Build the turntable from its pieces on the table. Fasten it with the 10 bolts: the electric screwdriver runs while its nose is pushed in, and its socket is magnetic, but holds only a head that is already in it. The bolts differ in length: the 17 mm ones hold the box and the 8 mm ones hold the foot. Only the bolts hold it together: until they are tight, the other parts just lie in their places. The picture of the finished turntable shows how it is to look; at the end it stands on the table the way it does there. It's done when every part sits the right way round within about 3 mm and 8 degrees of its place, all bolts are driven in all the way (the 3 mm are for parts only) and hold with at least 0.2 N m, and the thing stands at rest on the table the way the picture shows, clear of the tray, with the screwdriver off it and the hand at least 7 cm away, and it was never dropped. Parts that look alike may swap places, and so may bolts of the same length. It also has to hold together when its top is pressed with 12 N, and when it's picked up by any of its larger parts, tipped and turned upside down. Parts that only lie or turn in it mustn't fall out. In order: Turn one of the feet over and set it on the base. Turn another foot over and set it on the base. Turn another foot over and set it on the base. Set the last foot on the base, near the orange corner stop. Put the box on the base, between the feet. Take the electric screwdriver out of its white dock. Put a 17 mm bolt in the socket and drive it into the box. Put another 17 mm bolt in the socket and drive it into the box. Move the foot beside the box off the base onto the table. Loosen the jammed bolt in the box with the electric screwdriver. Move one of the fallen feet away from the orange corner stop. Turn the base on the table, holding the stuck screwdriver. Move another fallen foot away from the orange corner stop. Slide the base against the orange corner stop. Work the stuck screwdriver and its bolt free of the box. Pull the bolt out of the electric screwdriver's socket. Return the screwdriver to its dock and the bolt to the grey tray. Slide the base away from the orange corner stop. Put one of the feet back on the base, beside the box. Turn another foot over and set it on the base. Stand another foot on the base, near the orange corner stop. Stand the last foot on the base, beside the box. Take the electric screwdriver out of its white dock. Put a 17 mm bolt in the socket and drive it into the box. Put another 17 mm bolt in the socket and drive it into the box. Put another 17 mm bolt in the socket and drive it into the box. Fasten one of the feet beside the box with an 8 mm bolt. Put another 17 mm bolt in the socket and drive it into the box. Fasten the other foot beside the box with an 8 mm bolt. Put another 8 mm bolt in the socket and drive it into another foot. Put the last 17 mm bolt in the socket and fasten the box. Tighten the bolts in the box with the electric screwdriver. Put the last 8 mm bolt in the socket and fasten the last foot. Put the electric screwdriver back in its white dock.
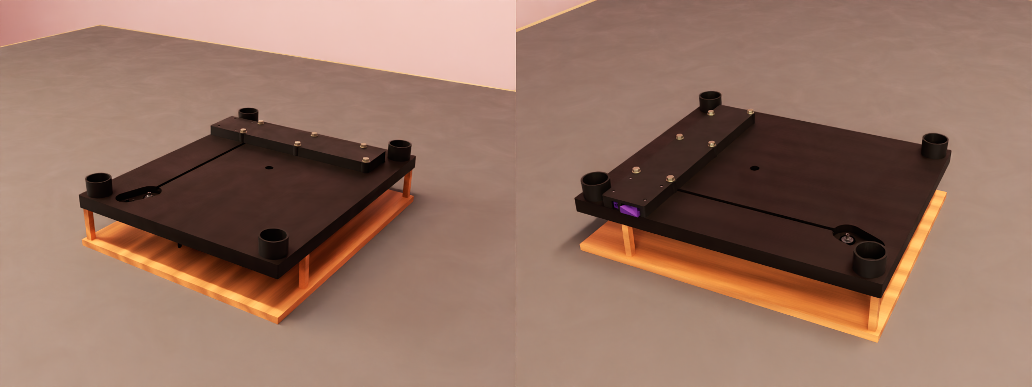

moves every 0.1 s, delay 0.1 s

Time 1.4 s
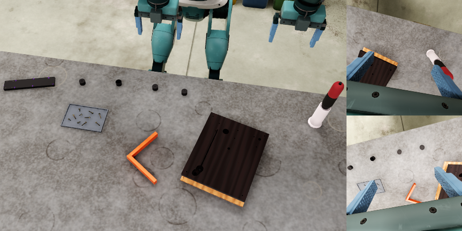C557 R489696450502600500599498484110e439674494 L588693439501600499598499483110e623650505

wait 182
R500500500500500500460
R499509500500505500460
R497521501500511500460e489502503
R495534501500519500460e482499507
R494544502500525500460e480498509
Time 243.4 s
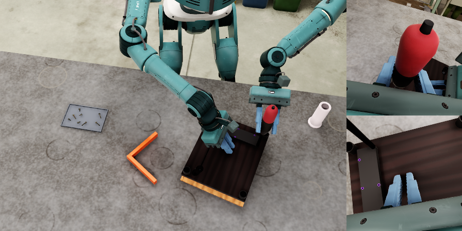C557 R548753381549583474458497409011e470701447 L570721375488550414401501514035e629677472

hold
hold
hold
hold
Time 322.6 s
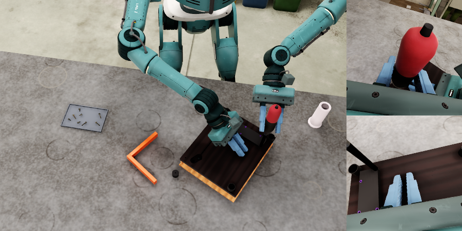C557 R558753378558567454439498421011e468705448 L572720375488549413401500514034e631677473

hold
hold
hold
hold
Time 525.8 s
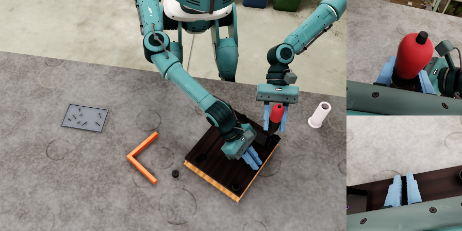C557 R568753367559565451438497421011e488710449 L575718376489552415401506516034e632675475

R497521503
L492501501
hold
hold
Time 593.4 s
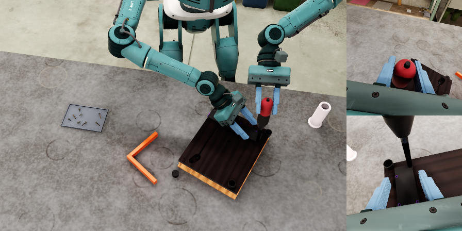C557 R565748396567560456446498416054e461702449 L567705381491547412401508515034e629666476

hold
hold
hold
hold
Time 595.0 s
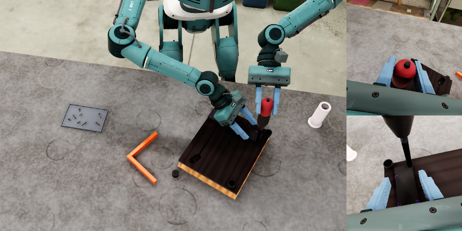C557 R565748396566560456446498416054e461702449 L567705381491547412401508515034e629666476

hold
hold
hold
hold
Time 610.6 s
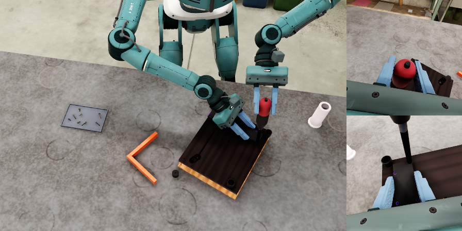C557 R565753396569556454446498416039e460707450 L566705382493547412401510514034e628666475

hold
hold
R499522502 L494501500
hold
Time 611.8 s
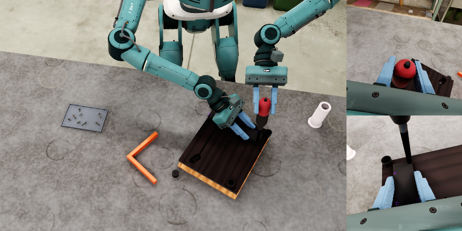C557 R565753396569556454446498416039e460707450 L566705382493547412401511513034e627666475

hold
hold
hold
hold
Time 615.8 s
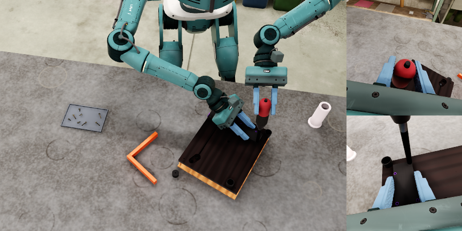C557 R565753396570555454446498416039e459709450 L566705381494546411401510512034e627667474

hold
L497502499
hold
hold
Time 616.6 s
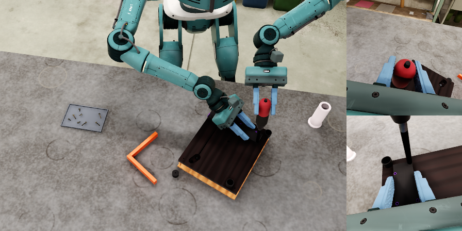C557 R565752396570554453445498416039e459709450 L566705381495546411401510511034e627666474

L495503500500501498500
hold
L495503500
hold
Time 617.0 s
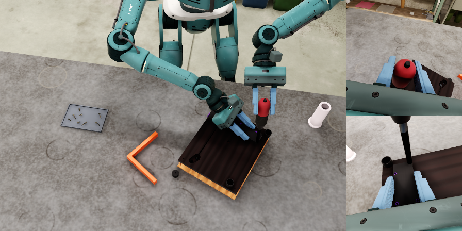C557 R565752396570554453445498416039e459709450 L566705381495545411401511511034e627667474

hold
hold
hold
hold
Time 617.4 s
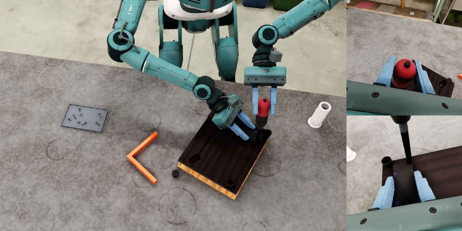C557 R565752396570554453445498416039e459709450 L565705381495545411401511511034e626667474

hold
hold
hold
hold
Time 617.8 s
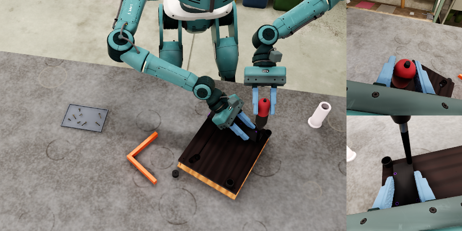C557 R565752396570554453445498416039e459709450 L565705381495545411401511511034e626667474

hold
hold
hold
hold
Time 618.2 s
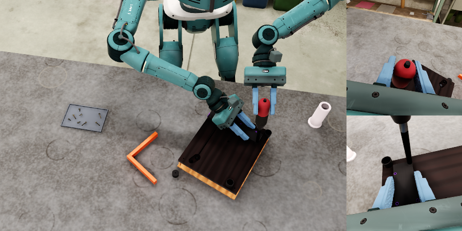C557 R565752396570554453445498416039e459709450 L565705381495545411401511511034e626667474

hold
hold
hold
hold
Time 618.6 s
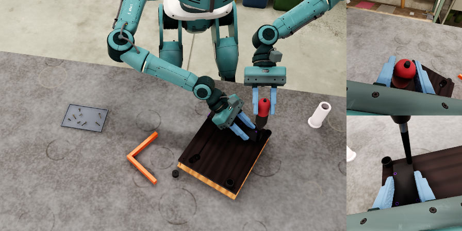C557 R565752396570554453445498416039e459709450 L565705381495545411401511511034e626667474

hold
hold
hold
hold
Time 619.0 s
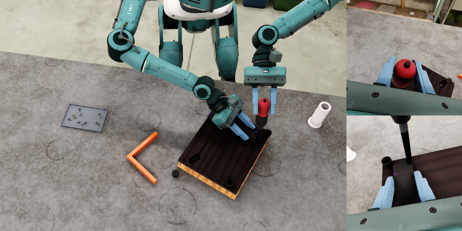C557 R565753396570554453445498416039e459709450 L565705381495545411401511511034e626667474

hold
hold
hold
hold
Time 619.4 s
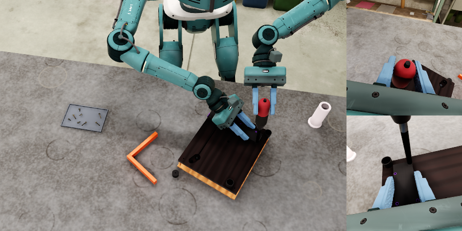C557 R565752396570554453445498416039e459709450 L565705381495545411401511511034e626667474

hold
hold
hold
hold
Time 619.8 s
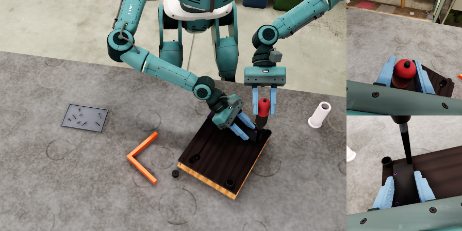C557 R565753396570554453445498416039e459709450 L565705381495545411401511511034e626667474

hold
hold
hold
hold
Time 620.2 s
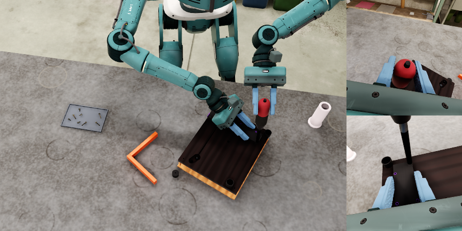C557 R565753396570554453445498416039e459709450 L565705381495545411401511511034e626667474

hold
hold
L495503500500501498500
hold
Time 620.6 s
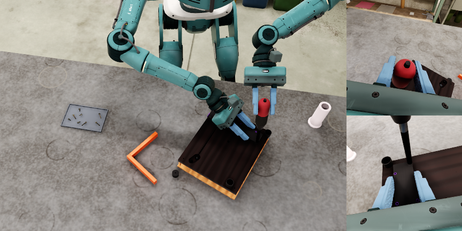C557 R565753396570554453445498416039e459709450 L565705381495545411401511511034e626667474

hold
hold
hold
hold
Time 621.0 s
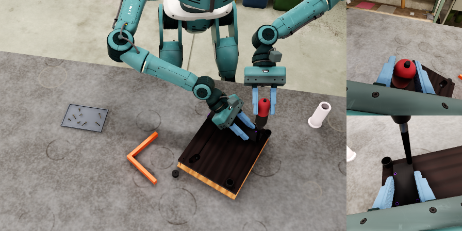C557 R565752396570554453445498416039e459709450 L565705381495545411401511511034e626667474

hold
hold
hold
R501505500
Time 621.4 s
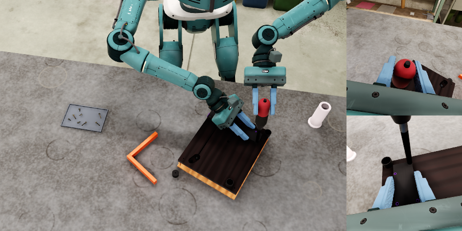C557 R565753396570554453446498416039e459709450 L565705381495545411401511511034e626667474

hold
hold
hold
hold
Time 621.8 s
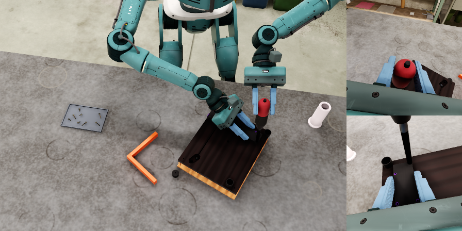C557 R565753396570554453446498416039e459709450 L565705381495545411401511511034e626667474

hold
hold
hold
hold
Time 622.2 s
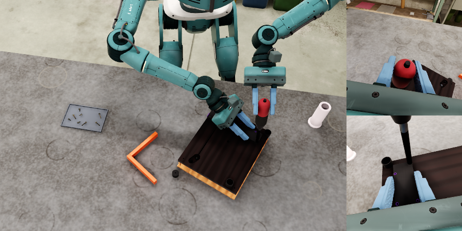C557 R565753396570554453445498416039e459709450 L565705381495545411401512511034e626667474

hold
hold
hold
hold
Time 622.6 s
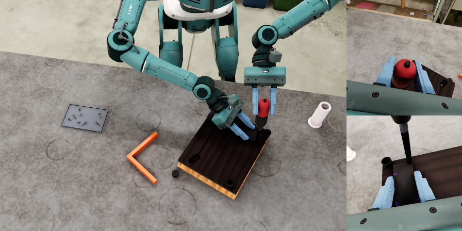C557 R565753396570554453445498416039e459709450 L565705381495545411401512511034e626667474

hold
hold
hold
hold
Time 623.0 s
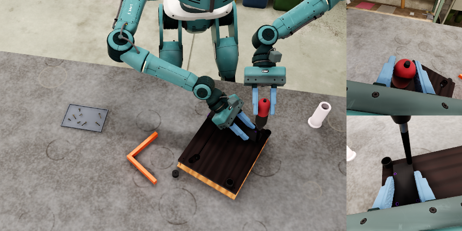C557 R565753396570554453445498416039e459709450 L565705381495545411401511511034e626667474

hold
hold
hold
hold
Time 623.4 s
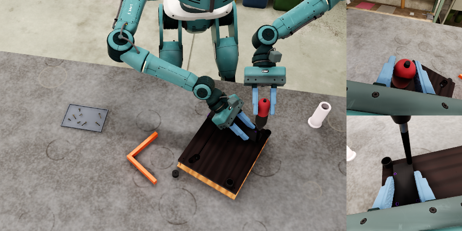C557 R565753396570554453445498416039e459709450 L565705381495545411401512511034e626667474

hold
hold
hold
hold
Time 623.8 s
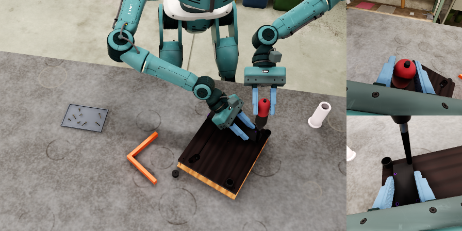C557 R565753396570554453445498416039e459709450 L565705381495545411401512511034e626667474

hold
hold
hold
hold
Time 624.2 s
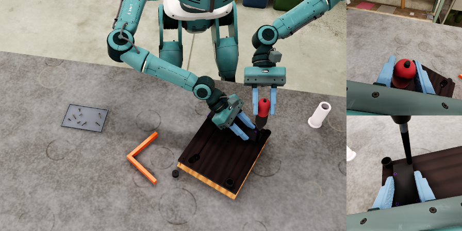C557 R565753396570554453445498416039e459709450 L565705381495545411401512511034e626667474

hold
hold
hold
hold
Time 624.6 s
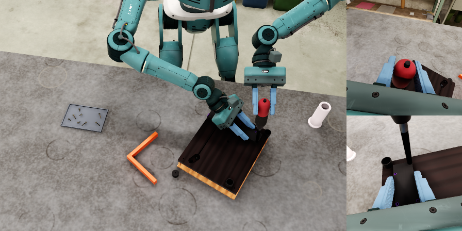C557 R565753396570554453445498416039e459709450 L565705381495545411401512511034e626667474

hold
hold
hold
hold
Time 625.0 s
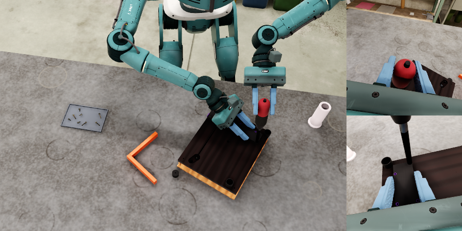C557 R565753396570554453445498416039e459709450 L565705381495545411401512511034e626667474

hold
hold
hold
hold
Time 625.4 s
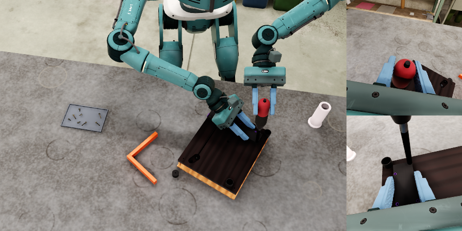C557 R565753396570554453445498416039e459709450 L565705381495545411401512511034e626667474

hold
hold
hold
hold
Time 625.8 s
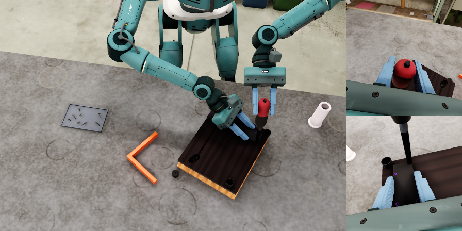C557 R565753396570554453445498416039e459709450 L565705381495545411401512511034e626667474

hold
hold
hold
hold
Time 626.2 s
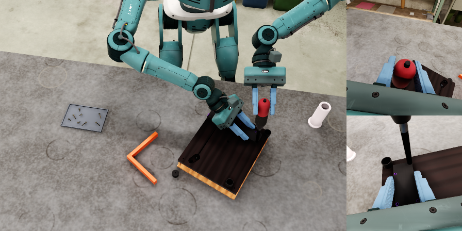C557 R565753396570554453445498416039e459709450 L565705381495545411401512511034e626667474

hold
hold
hold
hold
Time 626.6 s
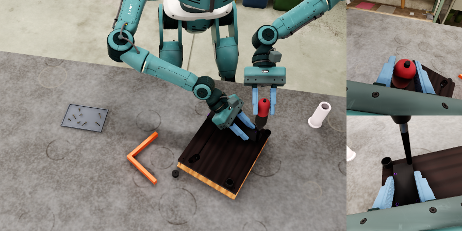C557 R565753396570554453445498416039e459709450 L565705381495545411401512511034e626667474

hold
hold
hold
hold
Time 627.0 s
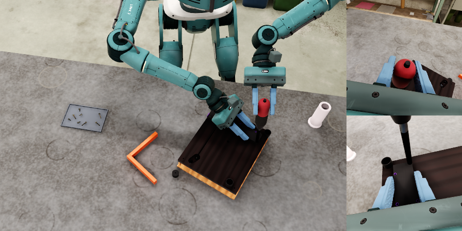C557 R565753396570554453445498416039e459709450 L565705381495545411401512511034e626667474

hold
hold
hold
hold
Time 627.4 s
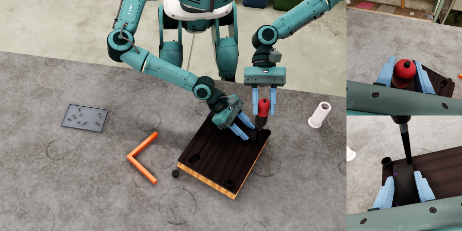C557 R565753396570554453445498416039e459709450 L565705381495545411401512511034e626667474

hold
hold
hold
R501507500 L496503500500501499500
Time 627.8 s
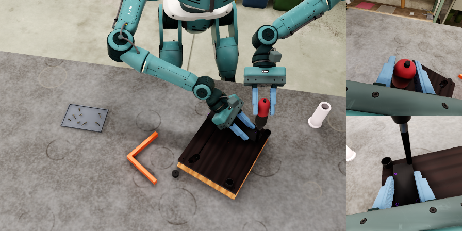C557 R565753396570554453445498416039e459709450 L565705381495545411401511511034e626667474

R501510500
R501512500 L496504500500501500500
R501514500
hold
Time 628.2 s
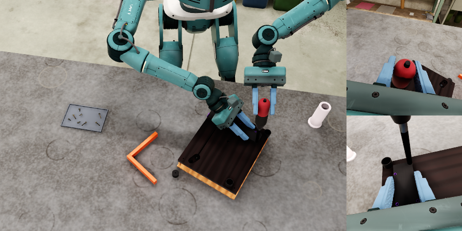C557 R565753396570553453445498416039e459709450 L565705381495545411401511512034e627667474

hold
hold
hold
hold
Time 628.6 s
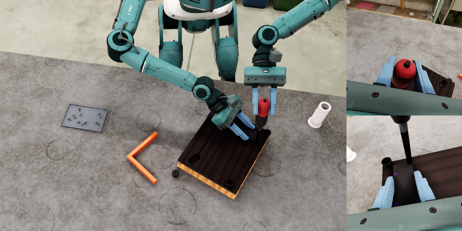C557 R565753396571553453445498416039e459710450 L565705381495545411401511511034e627667474

hold
hold
hold
hold
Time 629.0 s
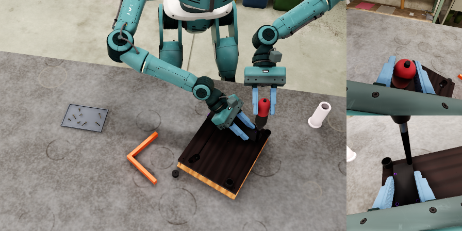C557 R565753396571553453445498416039e459710450 L565705381495545411401511511034e627667474

hold
hold
hold
hold
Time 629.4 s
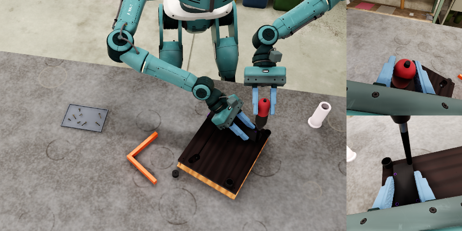C557 R565753396571553453445498416039e459710450 L565705381495545411401511511034e627667474

hold
R501516500 L495505500
R501519500 L494506501
R501521500 L493507501
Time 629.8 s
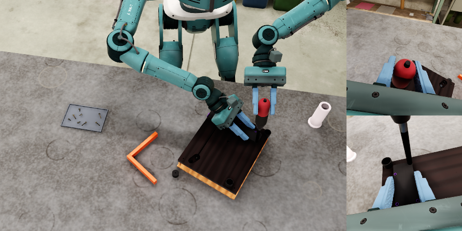C557 R565753396571553453445498416039e459710450 L565705381495544411401511511034e627667474

R501523500 L492507501502501499500
R500502498500500500500 L500501498500500500500
L501501498
hold
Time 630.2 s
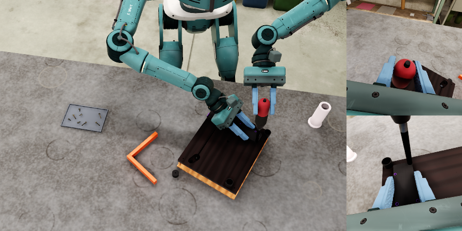C557 R565753396571552453446498416039e458711451 L566705381495545411401510511034e627667474

hold
hold
R500502499
hold
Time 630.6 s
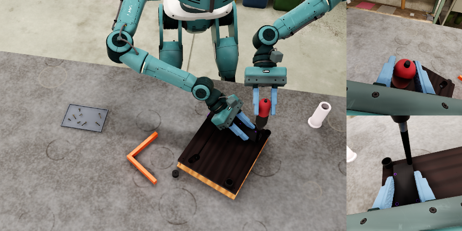C557 R565753396571552453445498416039e458711451 L566705381495544411401510511034e627667474

hold
hold
hold
hold
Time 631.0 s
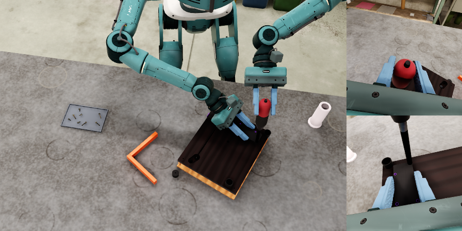C557 R565753396571552453445498416039e458710451 L566705381495544411401510510034e627667474

hold
hold
hold
hold
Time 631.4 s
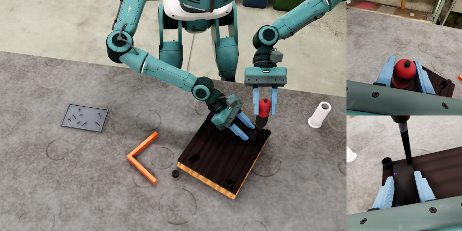C557 R565753396571552453445498416039e458710451 L566705381495544411401510510034e627667474

hold
hold
hold
hold
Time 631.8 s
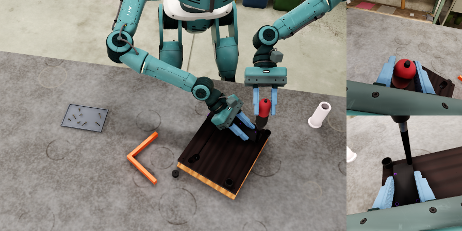C557 R565753396571552453445498416039e458711451 L566705381495544411401510510034e627667474

hold
hold
hold
hold
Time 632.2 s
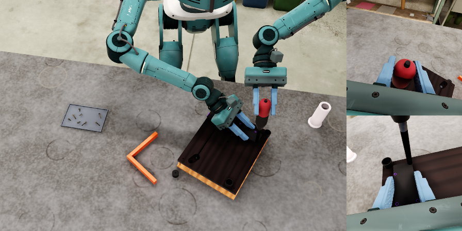C557 R565753396571552453445498416039e458711451 L566705381495544411401510510034e627667474

hold
hold
hold
hold
